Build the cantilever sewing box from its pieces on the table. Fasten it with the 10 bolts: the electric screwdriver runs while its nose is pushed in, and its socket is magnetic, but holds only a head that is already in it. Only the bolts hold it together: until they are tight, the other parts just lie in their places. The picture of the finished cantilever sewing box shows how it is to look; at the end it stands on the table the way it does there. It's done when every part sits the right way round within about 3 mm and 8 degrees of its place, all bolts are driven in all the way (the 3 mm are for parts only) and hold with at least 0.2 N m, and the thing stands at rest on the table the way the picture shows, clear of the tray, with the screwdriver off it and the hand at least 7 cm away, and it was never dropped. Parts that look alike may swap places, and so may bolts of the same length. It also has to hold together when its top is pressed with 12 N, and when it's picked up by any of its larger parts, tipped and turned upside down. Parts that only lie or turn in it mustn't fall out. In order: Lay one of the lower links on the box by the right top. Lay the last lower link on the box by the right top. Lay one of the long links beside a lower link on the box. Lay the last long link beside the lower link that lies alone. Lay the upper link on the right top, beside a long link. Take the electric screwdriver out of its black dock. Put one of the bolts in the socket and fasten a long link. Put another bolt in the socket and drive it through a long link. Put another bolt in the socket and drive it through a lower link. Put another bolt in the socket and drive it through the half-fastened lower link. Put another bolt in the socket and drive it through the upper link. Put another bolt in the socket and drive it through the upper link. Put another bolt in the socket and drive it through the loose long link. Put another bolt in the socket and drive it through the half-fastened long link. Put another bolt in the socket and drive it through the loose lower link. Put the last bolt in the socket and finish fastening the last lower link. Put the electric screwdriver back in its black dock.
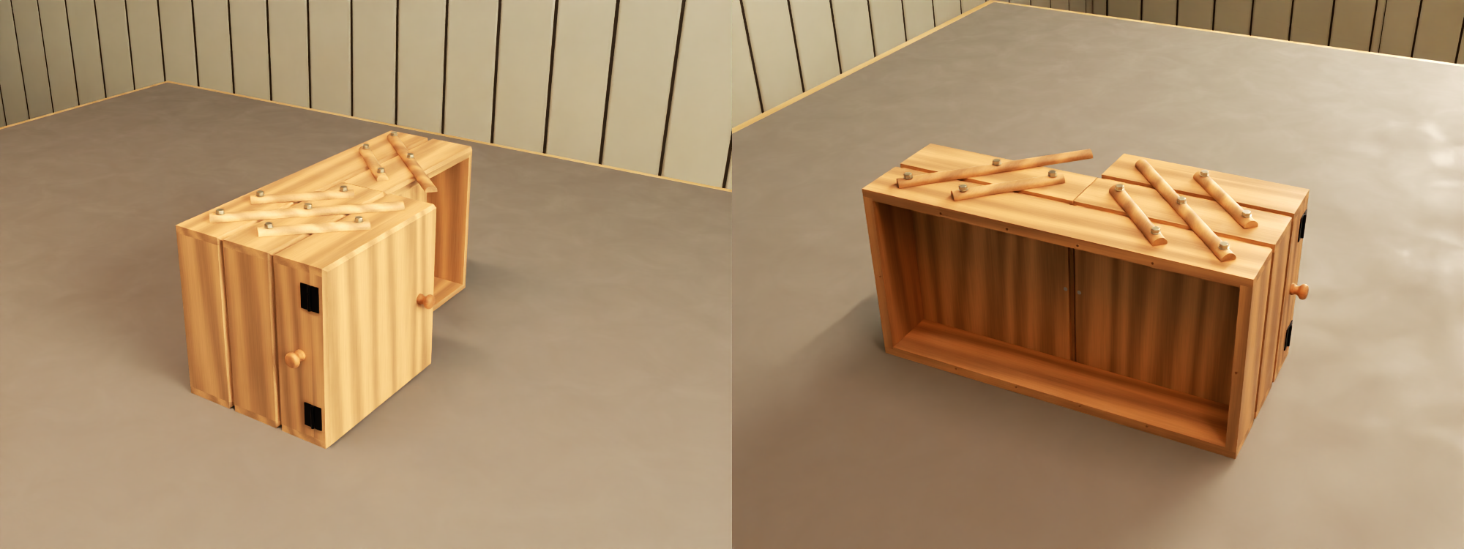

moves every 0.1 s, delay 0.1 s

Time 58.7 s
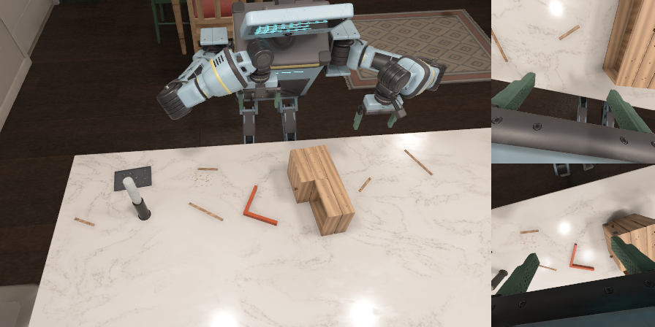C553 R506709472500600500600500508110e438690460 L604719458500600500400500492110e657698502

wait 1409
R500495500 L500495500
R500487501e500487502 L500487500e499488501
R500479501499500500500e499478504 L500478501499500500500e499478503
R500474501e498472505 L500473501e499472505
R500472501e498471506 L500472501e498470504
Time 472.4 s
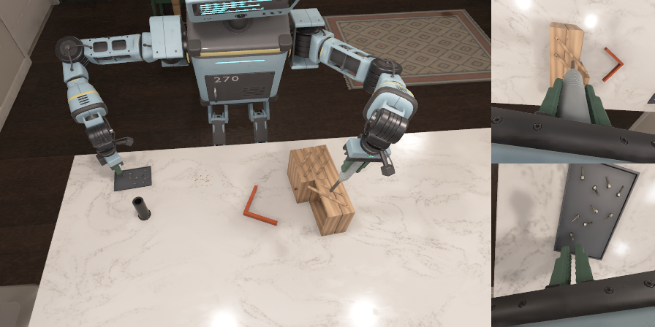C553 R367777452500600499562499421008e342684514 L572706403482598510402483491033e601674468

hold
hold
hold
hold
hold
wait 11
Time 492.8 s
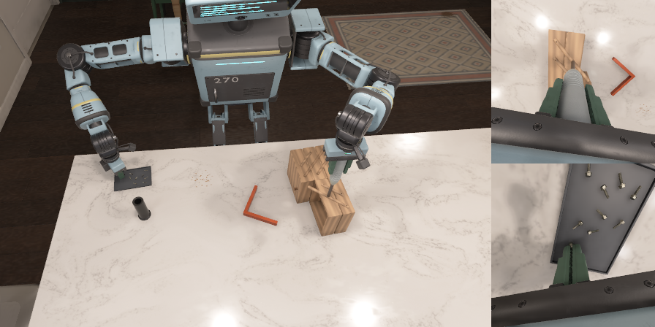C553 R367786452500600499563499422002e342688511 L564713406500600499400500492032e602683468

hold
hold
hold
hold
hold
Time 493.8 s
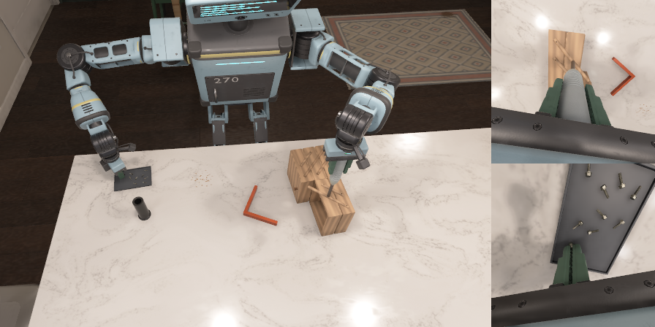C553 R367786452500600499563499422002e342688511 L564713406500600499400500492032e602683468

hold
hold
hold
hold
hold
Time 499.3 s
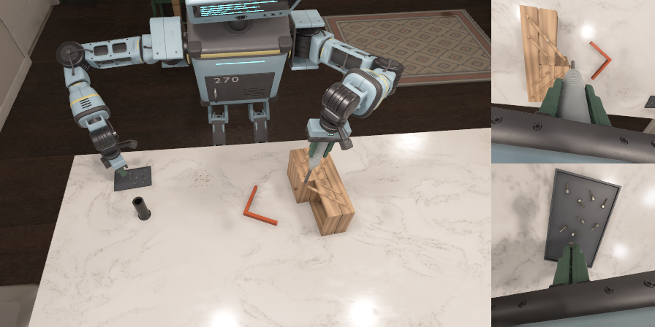C553 R374777448505600500559497419002e342687510 L546702415486599498401486492032e603674470

R547491476502508491500 L452508527500500512500
R548489473501509491500 L453506525499500511500
R549489472502509490500e511517468 L452506525499500511500
R547490473503509490500 L453506523499500512500
R547489477503509490500 L452507525500500512500
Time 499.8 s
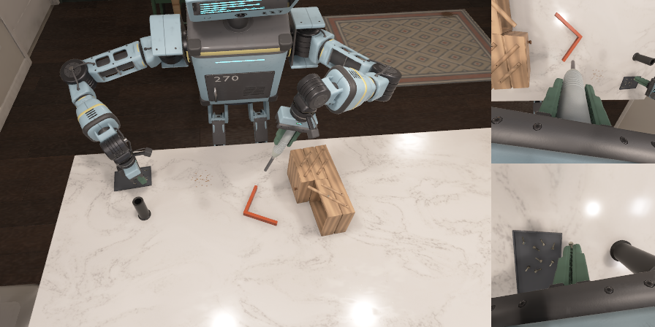C553 R399771435522598502545491411002e347696496 L520706429466594496406466492032e601679468

R546487485503509490500 L452505526499500511500
R546488495504508491500 L455507524499500510500
R548488502504508491500 L460508519499500509500
R550488510504508490500 L469509512500500506500e487507493
R551488516504508490500 L478509507500500504500
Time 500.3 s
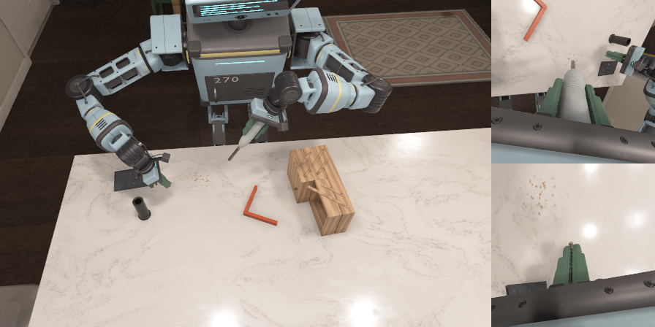C553 R425764428539592503528491404002e353703484 L496710441449586495414449492032e595686463

R551487519505508491500 L487507503
R551488521506507491500 L494506501500500501500
R547486518505506491500 L497502500
R542486516504506493500e510506487 L499501500
R533486513503504495500
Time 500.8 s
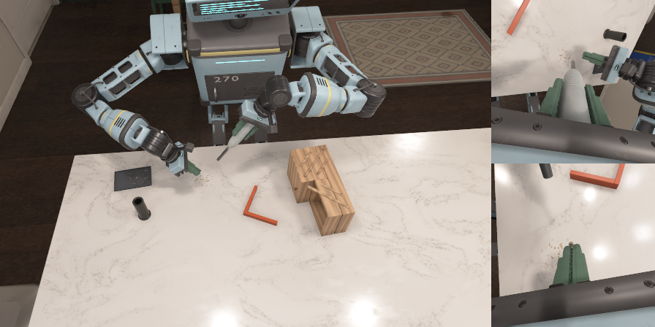C553 R452757438555583505513497401002e358707478 L489714443446584495416446492032e591688461

R524488509502502496500
R514491504
R508495501500501499500
R503497500
R501499500
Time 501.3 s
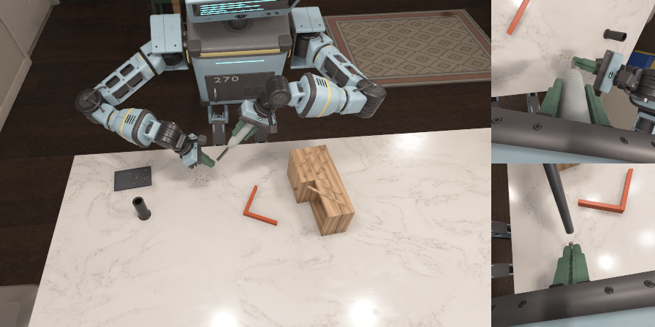C553 R464752442560580505509499400002e362709473 L489714443446584495416446492032e591689461

hold
hold
R500500500
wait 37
R501498500
R503497500
R504496499
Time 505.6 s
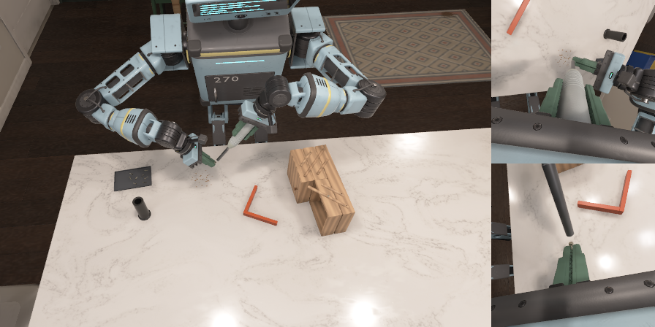C553 R464751442560580505508499400002e362709473 L489714443446584495416446492032e591689461

R504496498
R503495498
R502495499
R502496500
R502497501
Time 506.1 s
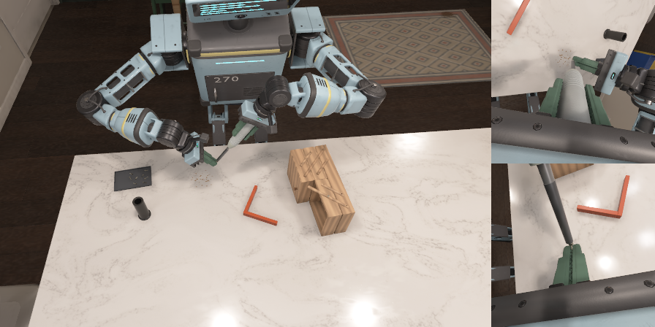C553 R466749441560580505508499400002e363708471 L489714443446584495416446492032e591689461

R502497501
R501497501
R500497501
R500497500500500499500
R501498500501500496500
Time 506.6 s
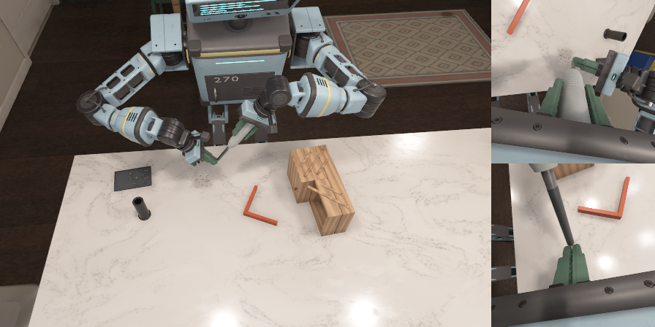C553 R467747441560580505508499400002e364708471 L489713443446584495416446492032e591688461

R502498500501500492500
R502497500500500489500
R503497501501500488500
R504496501501500491500
R504495500500500495500
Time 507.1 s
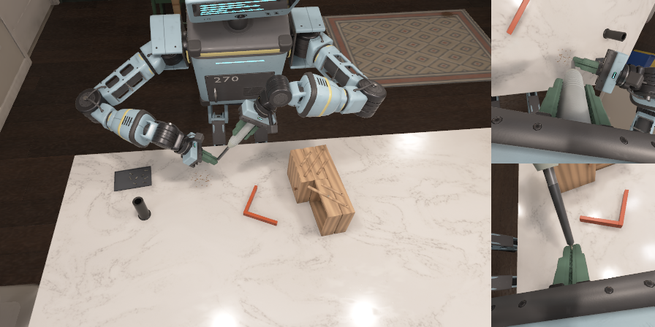C553 R467747442571570506508500400002e361710475 L489713443446584495416446492032e591688461

R504495500
hold
R501498501
R500500501
R499501500
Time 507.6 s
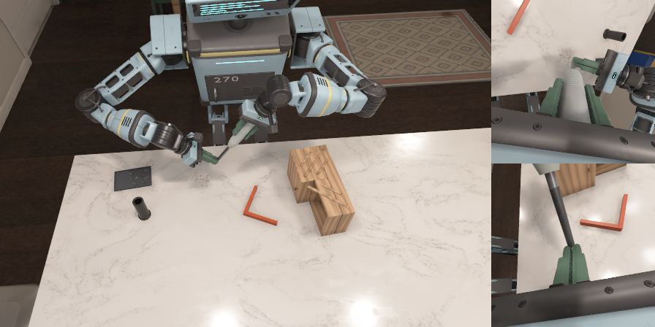C553 R468746441572569505508499400001e361710476 L489713443446584495416446492032e591688461

R499502500
hold
hold
hold
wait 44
R501500500500500499515
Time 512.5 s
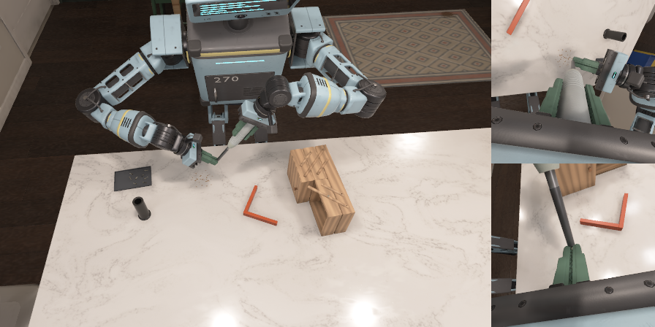C553 R467747441573568506508499400002e360710476 L489714443446584495416446492032e591689461

R500500500500500500507
L500498501
L500497501
R499502500 L501497500
R496505500 L504496499
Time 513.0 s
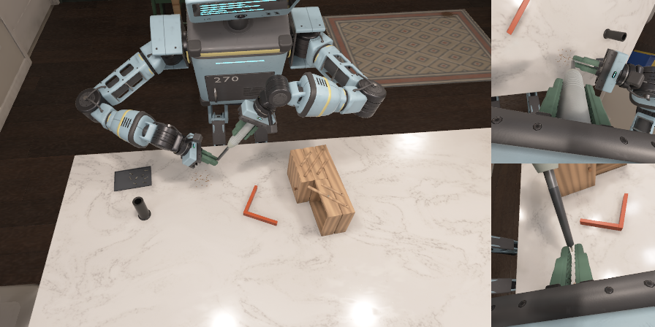C553 R467747441573568506508499400007e360710476 L489713443446584495416446492032e591688461

R493508500 L508494497
R487511500501501503500 L516492494500500499500
R479513500502502506500 L523491491500500498500
R469514501502504508500 L531492487500500497500
R460514502502505510500 L539494484500500496500
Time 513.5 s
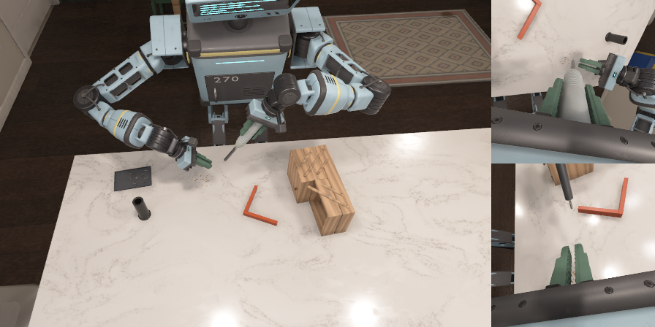C553 R460753441569572505506502400007e358710479 L497710440448585495415447492032e595687463

R454514503503505513500e484482518 L544494480501500496500e521493515
R451515501504506514500 L547494477501500495500
R451515501504506515500 L546495477500500495500
R451516503503506515500 L544495477500500495500
R450515505502507515500 L544496478500500495500
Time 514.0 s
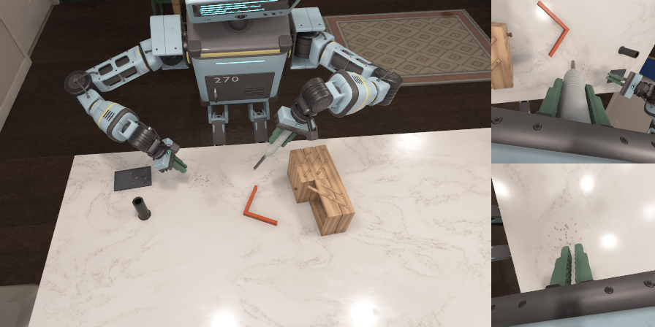C553 R434761442550587503494507400007e350702489 L521708429455589496411455492032e605685471

R448514505502507515500 L544496478500500495500
R448513503502507515500 L545497478500500495500
R450514501502507514500 L545498479500500495500
R449515501501508515500 L546497477500499495500e505492505
R449514502500508515500 L545495476500499495500
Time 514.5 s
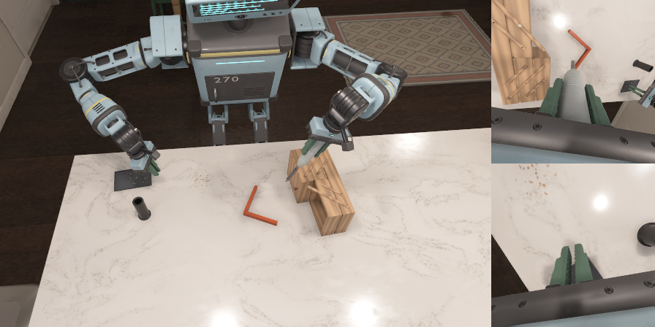C553 R406769444525597502478507403007e345695499 L546706417464593497407464492032e610683475

R452513503500507514500 L545494476500500495500
R456513503500506512500 L545494476500500495500
R466512502500505510500 L547495476500500494500
R475510500500504507500 L549495475500500494500
R485507499500502504500 L544496478500500495500
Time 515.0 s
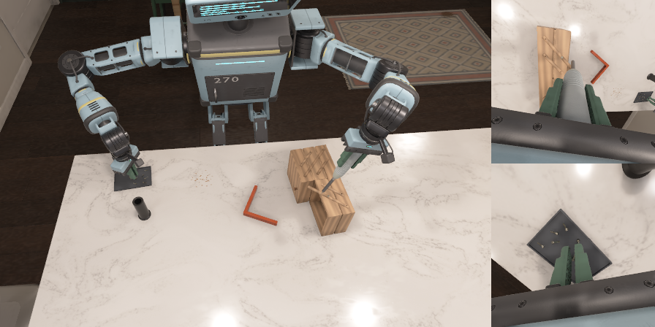C553 R384775445503600500466501406007e343692505 L571704404473596497404473492032e609679474

R493504500500501502500 L536499484500500496500
R498502500 L526501489500500497500
L517502492500500497500
L509503494
L502503497
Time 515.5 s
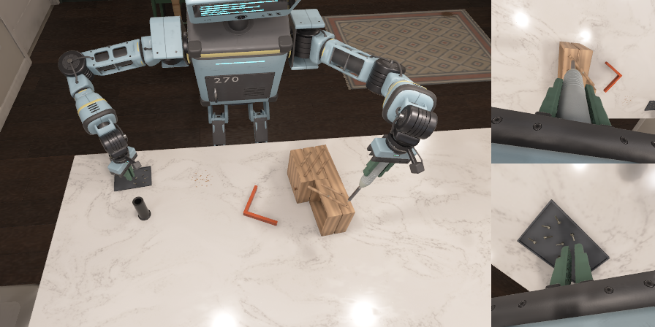C553 R381777445500600500464500407007e343692505 L587704397478598498403478492032e605676471

L500502499
hold
hold
hold
hold
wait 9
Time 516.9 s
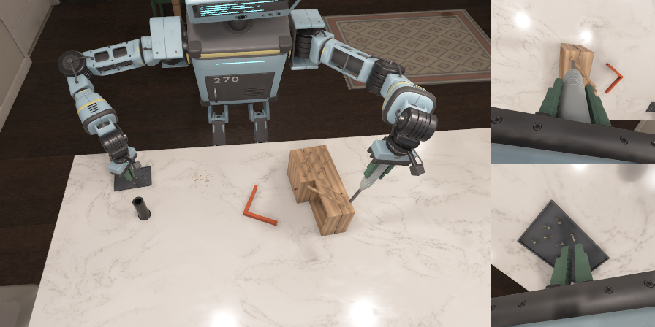C553 R381777445500600500465500407007e343692505 L587705396479598498403479492032e604676471

hold
hold
hold
hold
hold
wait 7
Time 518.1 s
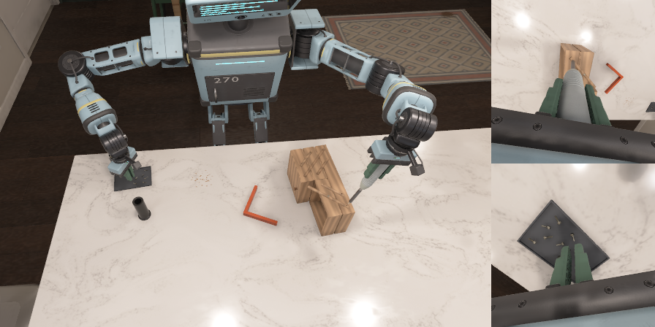C553 R381777445500600500465500407007e343692505 L587705396479598498403479492032e604676471

hold
hold
hold
hold
hold
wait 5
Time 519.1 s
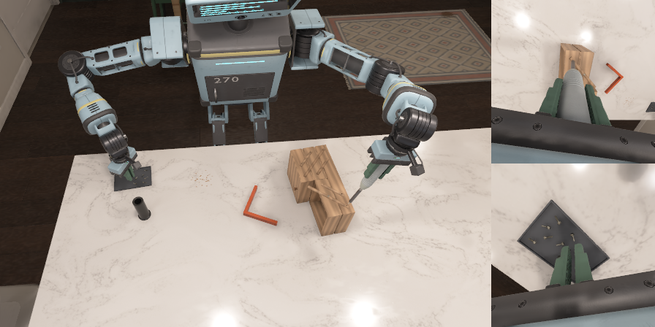C553 R381777445500600500465500407007e343692505 L587705396479598498403479492032e604676471

hold
hold
hold
hold
hold
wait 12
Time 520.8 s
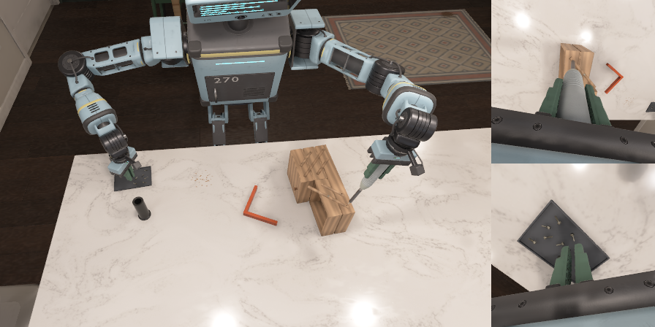C553 R381777445500600500465500407007e343692505 L587705396479598498403479492032e604676471

hold
hold
hold
hold
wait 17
R500502500 L500500501
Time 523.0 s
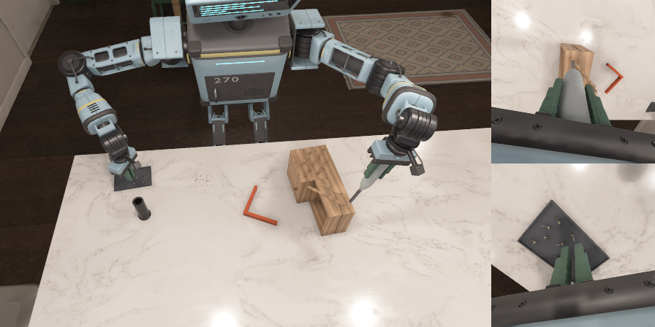C553 R381777445500600500465500407007e343692505 L587705396479598498403479492032e604676471

R501505500 L500502502
R500510501500499500500 L499504502
R499513500500498500500 L498506501
R498514500 L498506501
R499513500499499501500 L499504500
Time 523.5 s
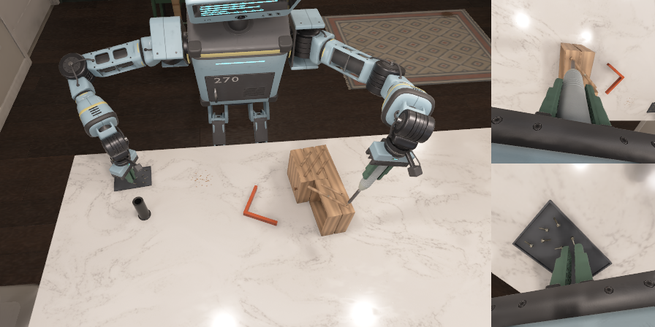C553 R381782445500600500466500406007e344694504 L587708397479598498403479492032e605677471

R500511500 L500503500
R500508500500499500500 L500503501
R499505500 L500503501
R499503500 L500502501
hold
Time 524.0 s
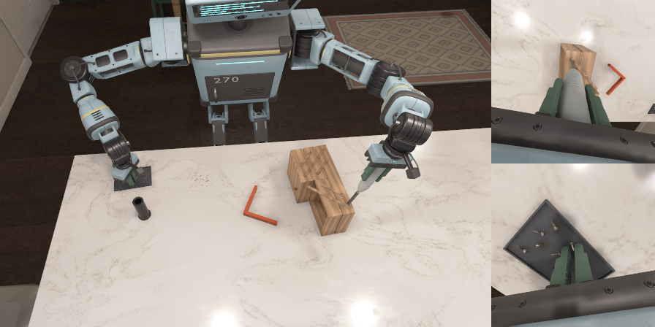C553 R380786445500600500468500405007e344696503 L586710397479598498403479492032e606679472

R500501500500500500492
L497499500501500497500
L493498500501500495500
L491498500501500493500
R499501499 L490498499501500493500
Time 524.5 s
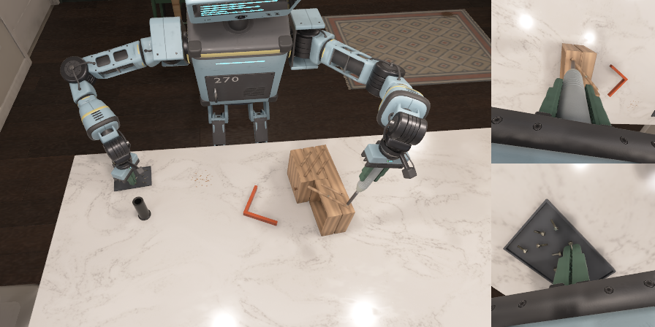C553 R380786445500600500468500405002e344696503 L585710397483599498402483491032e606679471

L490498499501500493500
L490498499501500492500
L490498499501500493500
L491499499501500494500
L495500500500500496500
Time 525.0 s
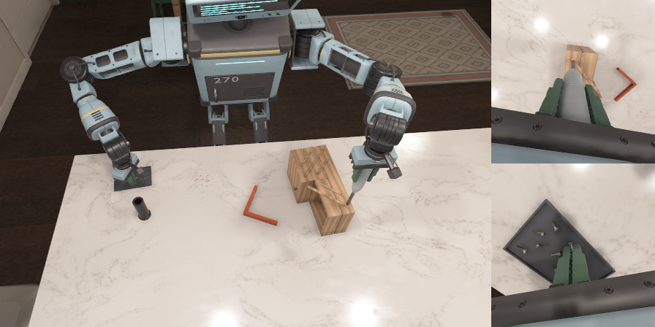C553 R380786445500600500467500405002e344696503 L579710397497600499400497491032e602677468

L497501500
L499500500
hold
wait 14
L499501500
L499503500
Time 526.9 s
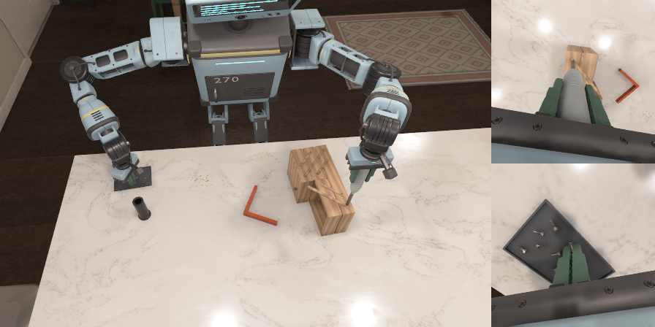C553 R380786445500600500468500405002e344696503 L578710396499600499400499491032e601676468

L500505500
L500506500
hold
hold
L500505499
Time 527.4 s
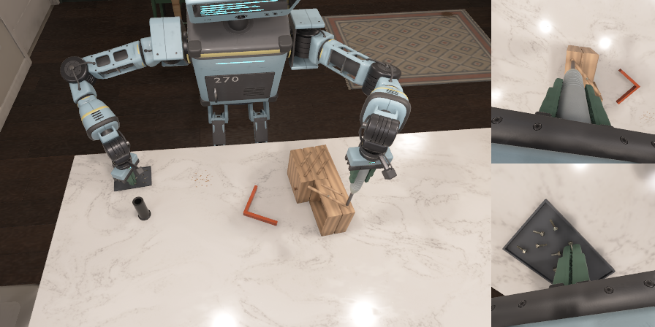C553 R380786445500600500468500405002e344696503 L578711397499600499400499491032e601677468

hold
hold
hold
hold
L500505500
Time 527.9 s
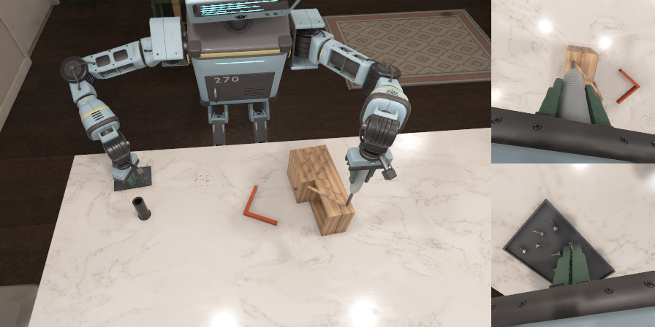C553 R380786445500600499468499405002e344696503 L578711397499600499400499491032e601677468

hold
hold
hold
L500505499
hold
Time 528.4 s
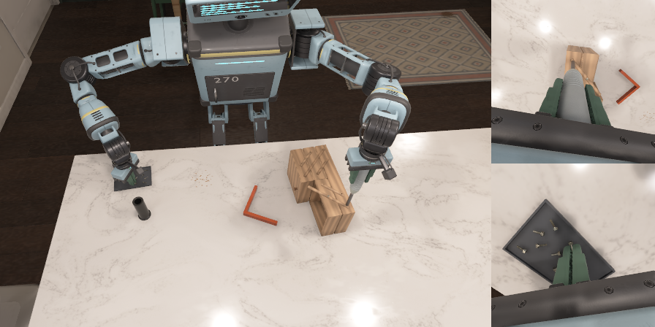C553 R380786445500600499468500405002e344696503 L578712397499600499400499491032e601677468

hold
hold
L499505500
hold
L500505499
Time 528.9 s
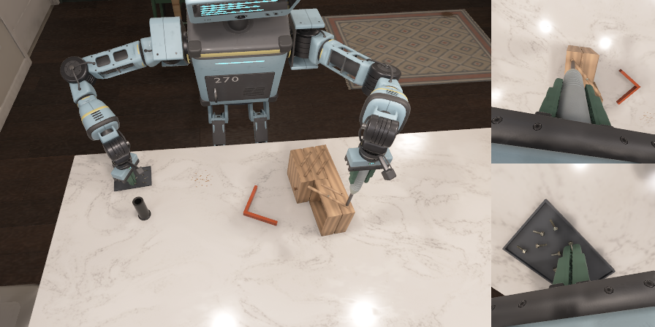C553 R380786445500600499468499405002e344696503 L578712397500600499400500491032e601677468

L500505499
hold
hold
L500505500
hold
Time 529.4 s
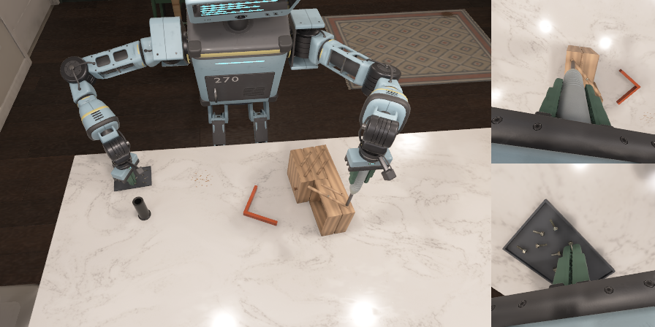C553 R380786445500600499468499405002e344696503 L578712397500600499400500491032e601677468

hold
L500505499
hold
hold
hold
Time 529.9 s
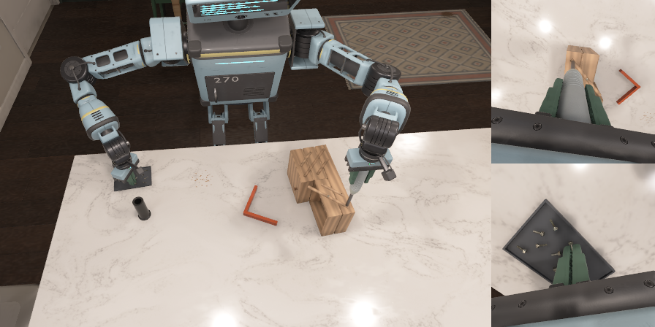C553 R380786445500600499468499405002e344696503 L578712397499600499400499491032e601678468

L500505500
hold
hold
L500505499
hold
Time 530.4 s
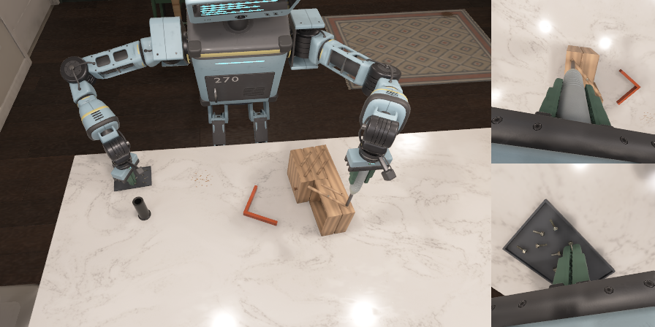C553 R380786445500600499468499405002e344696503 L578712397499600499400499491032e602678468

hold
L500505500
hold
hold
L500505499
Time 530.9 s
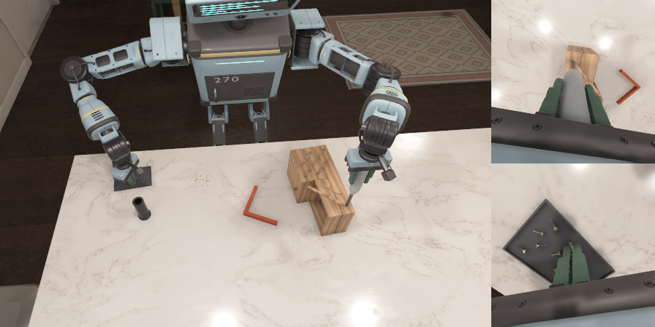C553 R380786445500600499468499405002e344696503 L578713397499600499400499491032e602678468

hold
hold
hold
hold
Le499512498
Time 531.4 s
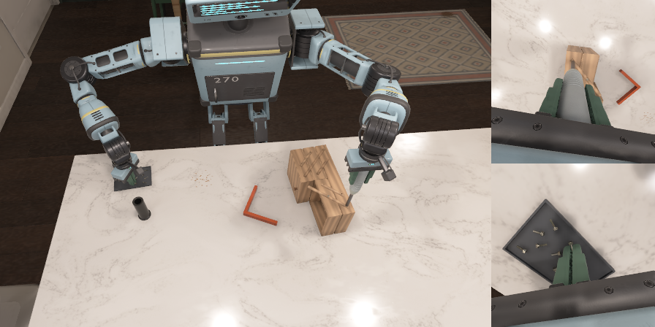C553 R380786445500600499468499405002e344696503 L578713397499600499400499491032e601678468

hold
hold
L500505500
hold
hold
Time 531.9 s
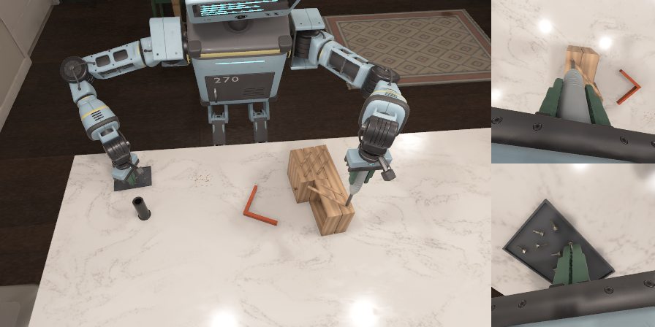C553 R380786445500600499468499405002e344696503 L578713397500600499400500491032e601680467

hold
hold
hold
hold
hold
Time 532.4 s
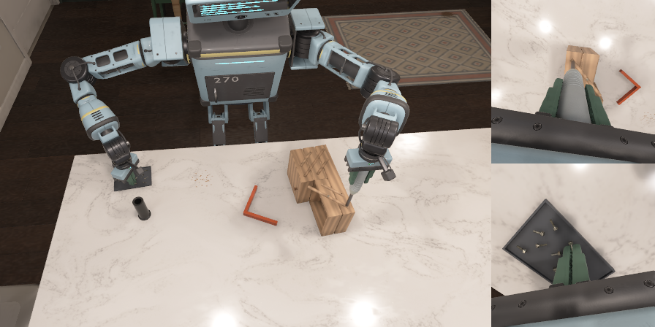C553 R380786445500600499468499405002e344696503 L578713397500600499400499491032e601680467

hold
hold
hold
hold
hold
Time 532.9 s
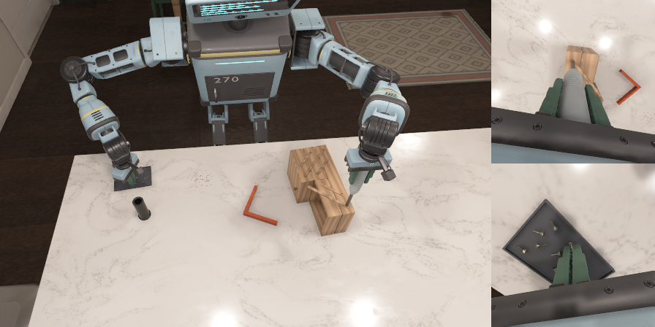C553 R380786445500600499468499405002e344696503 L578713397500600499400499491032e601680467

hold
hold
hold
hold
hold
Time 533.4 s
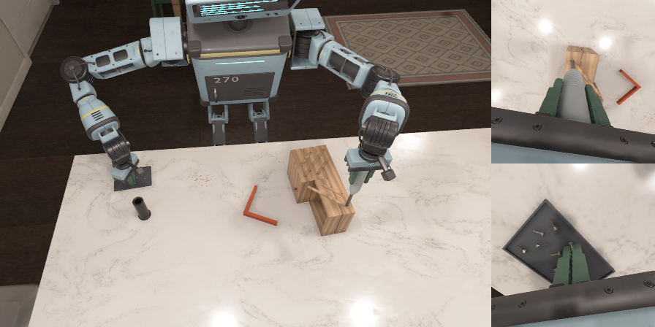C553 R380786445500600499468499405002e344696503 L578713397500600499400499491032e601680467

hold
hold
hold
hold
hold
